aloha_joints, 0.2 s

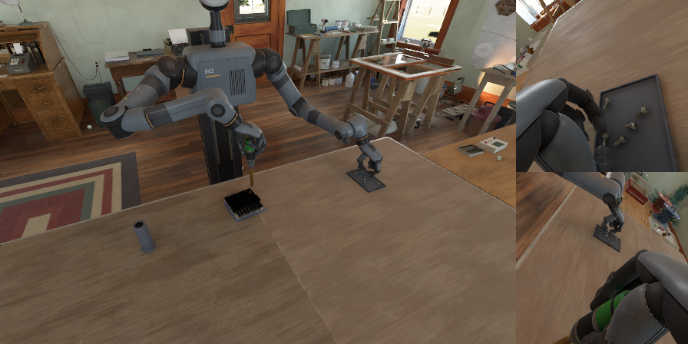R joints 47 57 -46 132 80 -65 -2, 440 -12 224, -1 2 -100, 20 98 2, 26, tips 16 18 124, 25 59 125, 6 61 124, -14 43 56. L joints -3 34 6 96 19 -62 27, 524 511 25, 1 -1 -100, -90 -44 0, 5, tips 17 -32 108, 25 -61 109, 6 -44 75, -13 -41 67. Torso joints 648. Base. Camera 1181 -288 722, -74 30 -60, 38 92 -2
[-0.053, 0.601, 0.106, 1.676, 0.324, -1.075, 0.477, 0.05, 0.017, -0.032, 0.108, 0.025, -0.061, 0.109, 0.006, -0.044, 0.075, -0.013, -0.041, 0.067, 0.826, 0.996, -0.807, 2.300, 1.389, -1.133, -0.035, 0.27, 0.016, 0.018, 0.124, 0.025, 0.059, 0.125, 0.006, 0.061, 0.124, -0.014, 0.043, 0.056, 0.648, 0.000, 0.000, 0.000]

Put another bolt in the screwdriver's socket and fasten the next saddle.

[-0.054, 0.601, 0.107, 1.675, 0.326, -1.073, 0.477, 0.05, 0.017, -0.032, 0.108, 0.025, -0.061, 0.109, 0.006, -0.044, 0.075, -0.013, -0.041, 0.067, 0.925, 0.907, -0.808, 2.188, 1.503, -1.192, -0.164, 0.12, 0.019, 0.048, 0.116, 0.025, 0.048, 0.121, 0.006, 0.045, 0.116, -0.013, 0.042, 0.056, 0.648, 0.000, 0.000, 0.000]
